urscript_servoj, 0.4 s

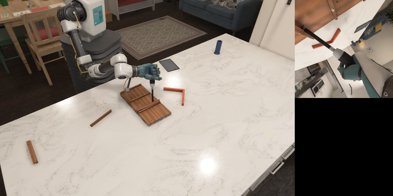R joints 28 13 103 65 -63 -154, 652 -156 185, 97 25 8, -19 87 -45, 0, tips 35 62 103, 20 36 71, 6 35 70, -9 31 65, -24 37 54. Torso joints 276. Base. Camera 1059 -961 832, -40 63 -67, 85 53 -1
servoj([0.4856, 0.2356, 1.8038, 1.1339, -1.0998, -2.6877])
rq_move(255)
set_thumb([0.035, 0.062, 0.103])
set_index([0.020, 0.036, 0.071])
set_middle([0.006, 0.035, 0.070])
set_ring([-0.009, 0.031, 0.065])
set_little([-0.024, 0.037, 0.054])
set_torso([0.276])
set_base([0.000, 0.000, 0.0000])

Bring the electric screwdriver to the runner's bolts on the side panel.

servoj([0.5035, 0.2642, 1.8052, 1.1574, -1.1099, -2.6434])
set_thumb([0.034, 0.064, 0.103])
set_index([0.020, 0.043, 0.055])
set_middle([0.005, 0.045, 0.056])
set_ring([-0.010, 0.042, 0.050])
set_little([-0.016, 0.049, 0.055])
